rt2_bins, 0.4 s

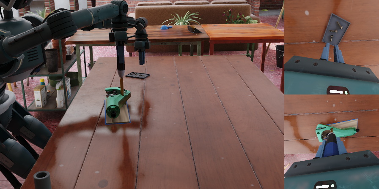R 498 -61 215, 0 0 -100, 17 -99 0, 31. L 571 385 84, 0 0 -100, 28 96 0, 16. Base. Camera 631 -1541 591, -3 94 -34, 100 2 -2

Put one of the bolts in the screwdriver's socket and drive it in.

0 128 128 127 128 128 128 255 128 128 128 128 128 128 218 128 128 128
